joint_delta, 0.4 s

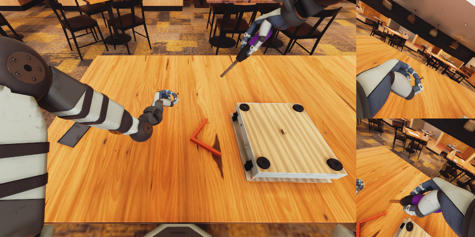R joints 141 33 59 65 61 -40 -40, 586 -201 335, -10 40 -91, 99 9 -7, 25, tips 12 15 105, 17 52 106, 4 53 106, -10 46 103. L joints 132 4 18 118 -21 61 47, 571 5 162, 49 -85 -18, -87 -50 0, 0, tips 15 -33 90, 17 -43 92, 6 -37 57, -8 -35 51. Torso joints 587. Base. Head 0 50. Camera 132 0 555, 64 0 -77, 0 -100 0

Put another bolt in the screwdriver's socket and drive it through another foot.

R493494505484497495514485t501521495i499489496m500492497r500500500 L445444411392213415395500t500497498i500503498m500500500r500500500 B500500500
